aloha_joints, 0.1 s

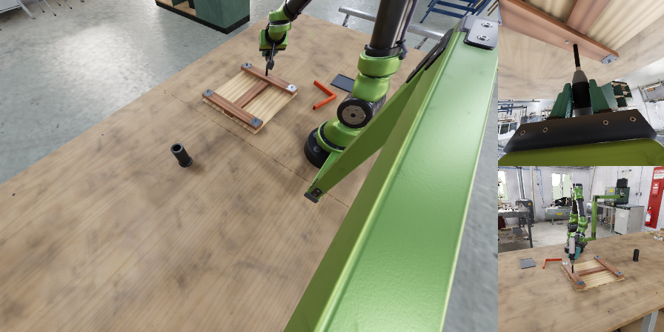R joints 3 12 -10 127 -84 27 99, 405 -182 143, 44 -52 -73, 76 65 0, 32. Camera 19 449 527, 29 -37 -88, -79 -61 0
[0.061, 0.203, -0.175, 2.210, -1.461, 0.464, 1.726, 0.34]

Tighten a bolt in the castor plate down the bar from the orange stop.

[0.060, 0.211, -0.177, 2.212, -1.474, 0.457, 1.745, 0.24]
